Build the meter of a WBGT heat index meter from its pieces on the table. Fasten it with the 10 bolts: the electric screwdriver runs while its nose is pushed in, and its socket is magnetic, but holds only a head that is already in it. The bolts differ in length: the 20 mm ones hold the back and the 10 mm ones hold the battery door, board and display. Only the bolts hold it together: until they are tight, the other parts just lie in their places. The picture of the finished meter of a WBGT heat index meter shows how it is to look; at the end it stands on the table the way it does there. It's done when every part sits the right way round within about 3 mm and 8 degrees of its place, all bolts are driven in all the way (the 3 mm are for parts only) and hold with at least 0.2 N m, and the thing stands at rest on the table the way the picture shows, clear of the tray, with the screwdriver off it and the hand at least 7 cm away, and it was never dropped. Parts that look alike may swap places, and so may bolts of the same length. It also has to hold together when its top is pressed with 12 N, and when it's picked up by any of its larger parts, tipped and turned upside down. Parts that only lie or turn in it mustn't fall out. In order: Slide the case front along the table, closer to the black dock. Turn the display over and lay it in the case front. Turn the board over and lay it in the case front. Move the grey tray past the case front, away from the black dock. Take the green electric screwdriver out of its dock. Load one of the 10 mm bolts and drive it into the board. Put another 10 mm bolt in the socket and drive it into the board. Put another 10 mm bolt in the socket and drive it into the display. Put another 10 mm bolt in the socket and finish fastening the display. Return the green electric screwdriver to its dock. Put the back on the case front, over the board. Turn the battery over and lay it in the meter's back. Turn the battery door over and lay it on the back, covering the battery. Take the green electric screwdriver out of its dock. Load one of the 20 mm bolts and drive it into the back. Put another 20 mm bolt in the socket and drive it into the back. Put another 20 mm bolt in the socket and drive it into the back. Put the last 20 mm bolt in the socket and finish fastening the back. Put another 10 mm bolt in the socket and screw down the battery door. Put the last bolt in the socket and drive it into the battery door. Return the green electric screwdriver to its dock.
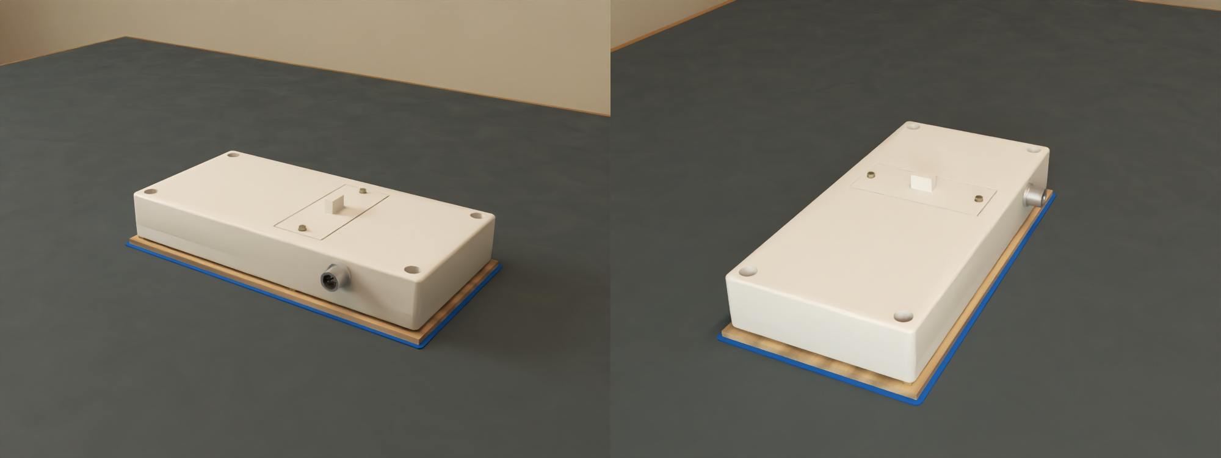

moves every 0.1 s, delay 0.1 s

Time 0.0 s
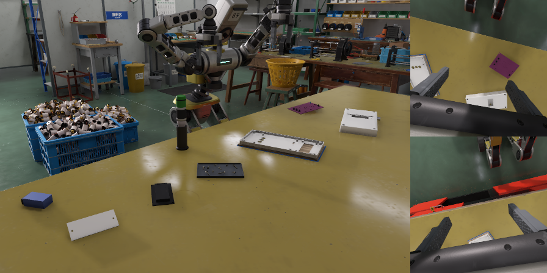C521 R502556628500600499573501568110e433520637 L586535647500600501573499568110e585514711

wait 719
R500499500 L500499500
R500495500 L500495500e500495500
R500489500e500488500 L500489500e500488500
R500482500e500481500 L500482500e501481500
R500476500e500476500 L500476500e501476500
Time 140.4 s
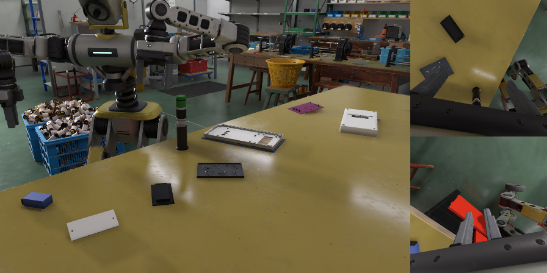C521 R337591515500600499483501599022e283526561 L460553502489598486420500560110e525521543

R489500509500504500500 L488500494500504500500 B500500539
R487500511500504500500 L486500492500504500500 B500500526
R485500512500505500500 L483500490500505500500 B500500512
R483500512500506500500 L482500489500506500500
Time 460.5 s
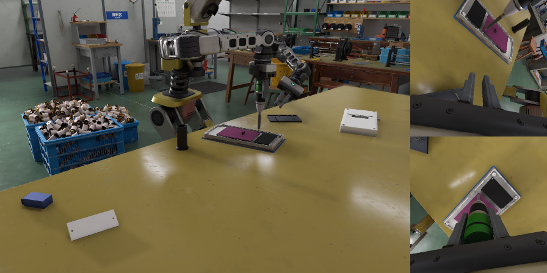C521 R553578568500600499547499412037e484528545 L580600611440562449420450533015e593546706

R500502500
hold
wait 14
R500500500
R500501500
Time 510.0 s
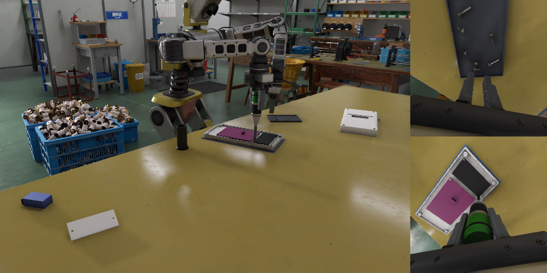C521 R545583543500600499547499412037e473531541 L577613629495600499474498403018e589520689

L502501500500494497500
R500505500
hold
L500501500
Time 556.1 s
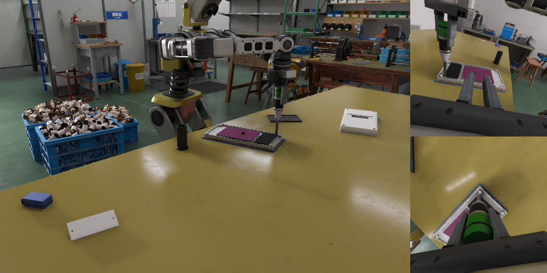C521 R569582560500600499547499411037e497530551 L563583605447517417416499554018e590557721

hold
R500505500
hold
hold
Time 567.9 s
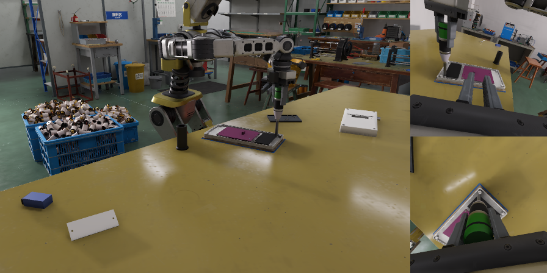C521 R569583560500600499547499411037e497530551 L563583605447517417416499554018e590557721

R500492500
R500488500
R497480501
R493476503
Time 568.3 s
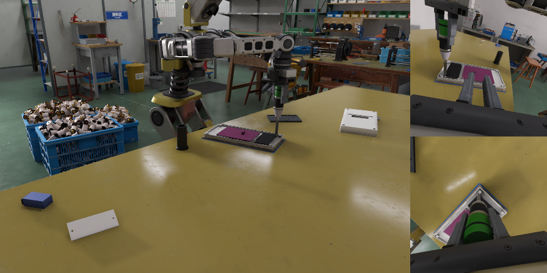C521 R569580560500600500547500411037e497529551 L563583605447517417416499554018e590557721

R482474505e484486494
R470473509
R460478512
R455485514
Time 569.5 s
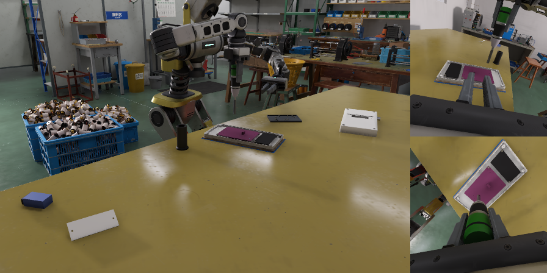C521 R527563572501600499546499411037e463523541 L563583605447517417416499554018e590557721

R500499500
hold
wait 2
R499499500 L499500499 B500500496
R496499499500501500500 L497500497500501500500 B500500488
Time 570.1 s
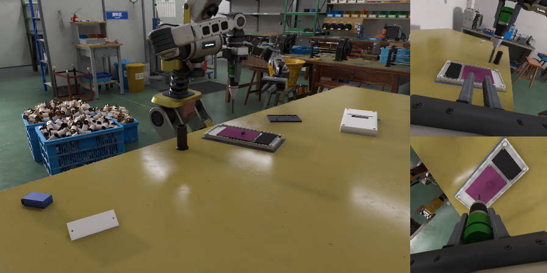C521 R526563572500600499546499411037e462523541 L563583605447517417416499554018e590557721

R492499496500502500500 L494500493500503500500 B500500478
R488499494500504500500 L492500490500504500500 B500500469
R486499495500504500500 L490500489500504500500 B500500460
R486499496500504500500 L490500490500504500500 B500500452
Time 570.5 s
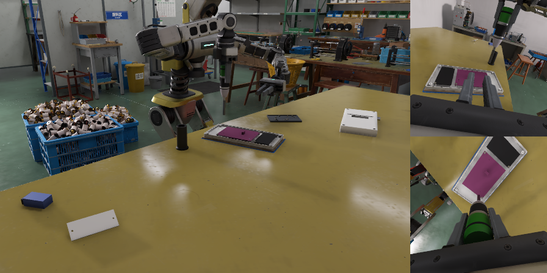C521 R515563567500600499536499407037e451524543 L555583596437517424423499564018e593557711

R486499496500504500500 L490500491500504500500e500497485 B500500445
R487498497500503500500 L490500492500503500500 B500500438
R488498498500503500500 L490500493500503500500 B500500433
R489499499500503500500 L491500494500503499500 B500500428
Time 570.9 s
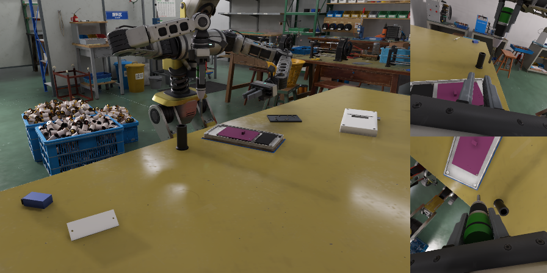C521 R491563562500600499514499401037e425525551 L536583580421517441440499580018e598557685

R491499500500503500500 L492499495500502499500 B500500424
R492499500 L493500497500502500500 B500500421
R494499501500501500500 L495500498 B500500420
R496499501500501500500 L497500499 B500500420
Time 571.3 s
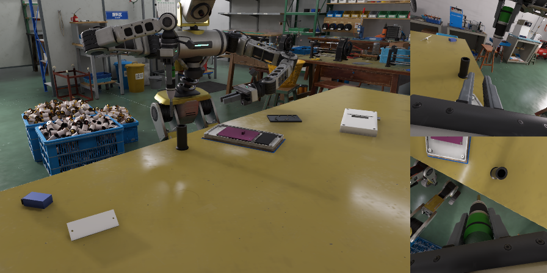C521 R462563563500600499487499401037e395526568 L511583568408517464463499593018e597557654

B500500420
B500500422
R502499499 L502499501 B500500425
R504499498500499500500 L504499501 B500500430
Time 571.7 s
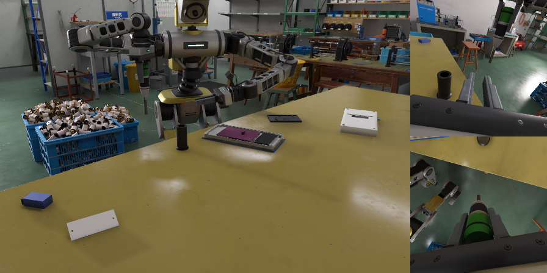C521 R436563570500600499463499407037e373526592 L485583563402517487487499599018e589557625

R506499498 L506500500500499500500 B500500435
R507499497500498500500 L507500500500498500500 B500500440
R508499496500497500500 L509500500500497500500 B500500447
R509498495500497500500 L510500499500497500500 B500500455
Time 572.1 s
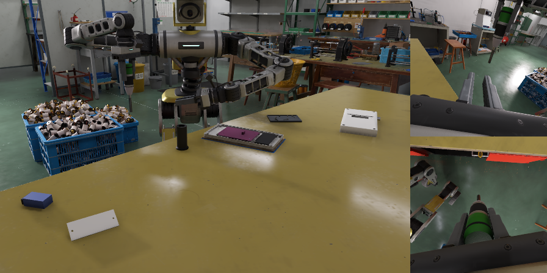C521 R420563579500600499448500415037e361526613 L468583564402517504504499600018e580557605

R510498493500497500500 L512500498500497500500 B500500463
R511499492500497500500 L513500498500497500500 B500500472
R511499492500496500500 L514500498500496500500 B500500481
R512499492500496500500 L515500498500496501500 B500500490
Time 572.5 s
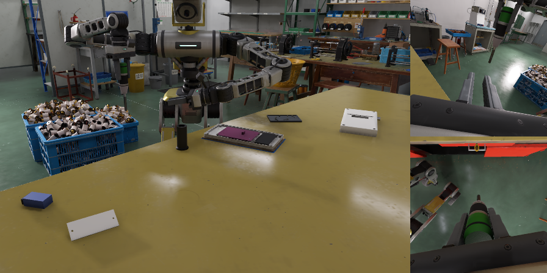C521 R416563582500600500443500418037e358525623 L462583565402517510510499600018e576557596

R512499491500496500500 L515500498500496501500
R511499492500497500500 L513500498500496500500
R508499495500498500500 L509500499
R504499498499498500500 L504500500500499500500
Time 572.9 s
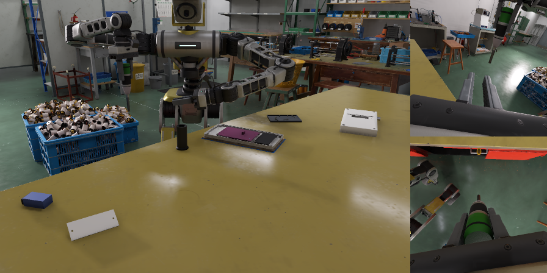C521 R420563579500600500447500415037e361524619 L467583564402517505505499600018e580557599

L502500500
R500498500500500500500
hold
hold
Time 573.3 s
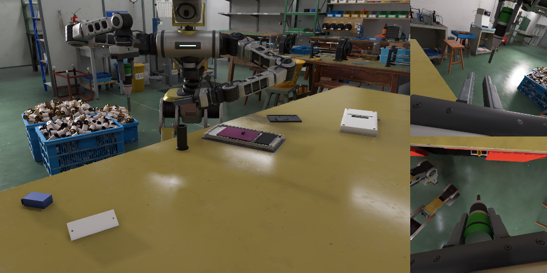C521 R420563579500600499448499415037e361523618 L468583564402517504504499600018e581557600

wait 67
R502498499 L503500501500500500505
R508493495500501500500 L512500503500499498500
R516490489500502500500 L524501506499497496500
R527491481500504500500 L537503510499495494500
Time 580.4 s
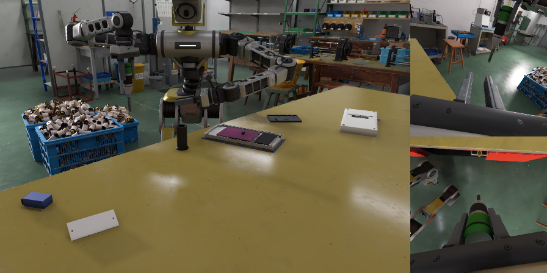C521 R422562578500600500447500415037e362523617 L470583564402518504503499600023e583556601

R535493476500505500500 L545504512499495493504
R538494473499506500500 L548504512499495492500
R538495473499505500500 L548504512499495492503
R539495473500505500500 L548504512500494492500
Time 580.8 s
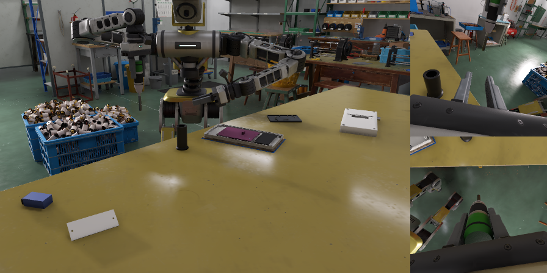C521 R435559568500600500441500419037e374519604 L488584569404528495495501600027e596549614

R540495472500505500500 L548504512500494491500
R539495472499505500500 L548503513500495491500
R538496473499505500500 L549503513501495491500
R538496473499505500500 L550504513502494491500
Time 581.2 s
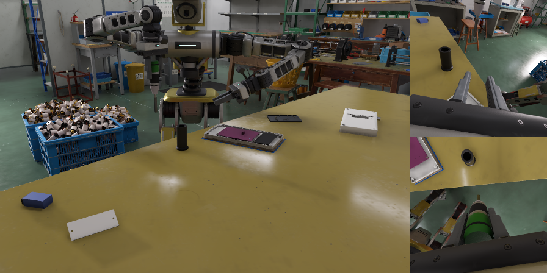C521 R453557556500600500435500424037e392516593 L509586575409540487487502599030e606542633

R538496473500505500500 L550505512502494491503
R535497475500505500500 L550504512502494491500
R529500479499505500500 L550504512502494491500e501494540
R519504486e524499497 L550504512502494491500
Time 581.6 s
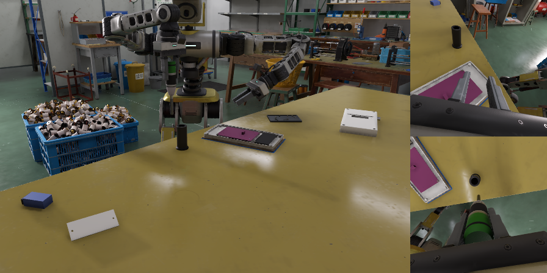C521 R469556545500600501430500429037e412515587 L531588580417552480477502597033e609537653

R510505492 L550504512503494491500e497496534
R503502497500501499500 L549504513504494490500
L550505513504493490505
L550504513504493491500
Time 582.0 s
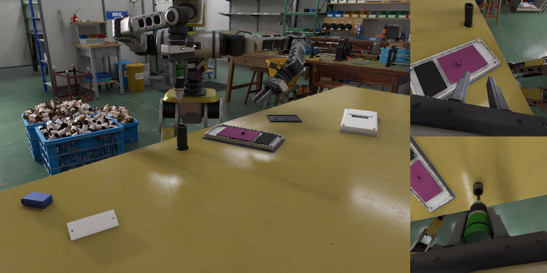C521 R475559541500600500427500431037e420516586 L553589586428564475468502595033e607535668

R499499500 L549504513504493491500
L549503512505493491500e495497517
L550503512505492491500
L550503513506492491500
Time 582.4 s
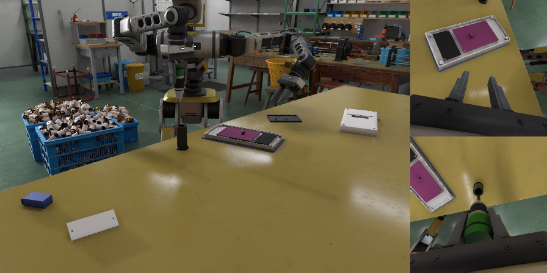C521 R475558541500600500427500432037e420516586 L575591592440575472458501591038e605532678

L550503513506492491500
L551504514506492491500
L551504515506492491500e499497503
L550503514506491492500
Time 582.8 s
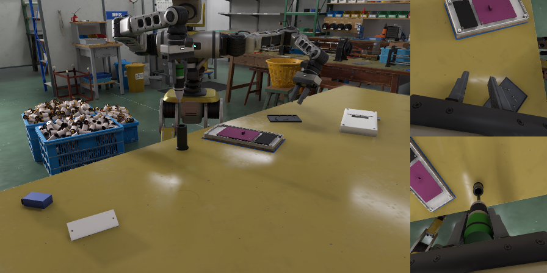C521 R475558541500600500427500432037e419516586 L597592598454585473447499585038e603529681

L550503513507491492504
L551503514507491492500
L551502515507490492500
L551503515507490492500e503501491
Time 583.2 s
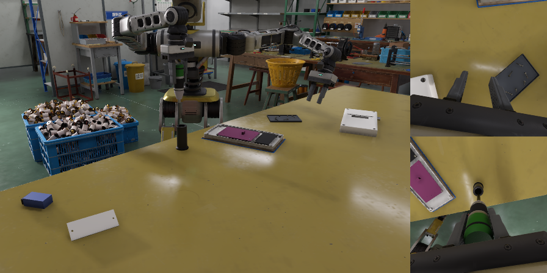C521 R475558541500600500427500431037e419516586 L620594604468592476436498577042e604528680

L550503514508490492500
L550502514508490492500
L550504515508489492500
L549508515509488492500
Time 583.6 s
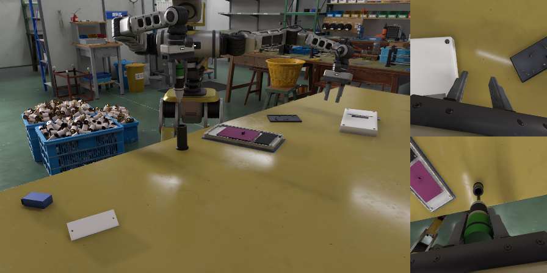C521 R475558541500600500427500432037e419516586 L642595611482597483425497566042e605528675

L544515514509487492509
L534526510509487493500
L522531507508489494503
L511526503506492495500
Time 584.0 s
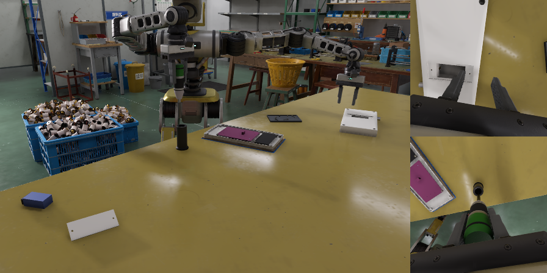C521 R475558541500600500427500431037e419516586 L660601617494600494413498550051e608530664

L504517501503495497500
L501508501
hold
hold
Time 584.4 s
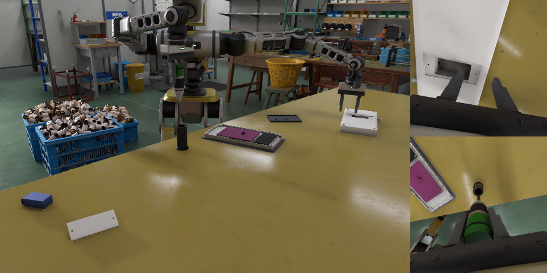C521 R475558541500600500427500432037e419516586 L663609618499600500410499543054e608532660

hold
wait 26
R501501499
R503507496
R504514495
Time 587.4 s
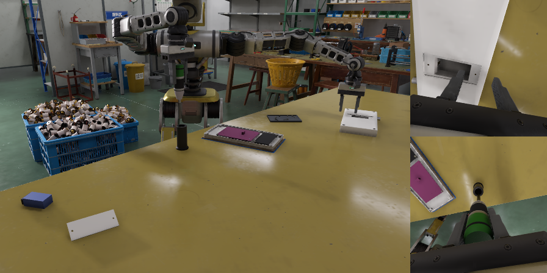C521 R475559540501600500427500432037e420516586 L663609618499600500410499543054e608532660

R504519496
R502521498
R501523499
R500524500
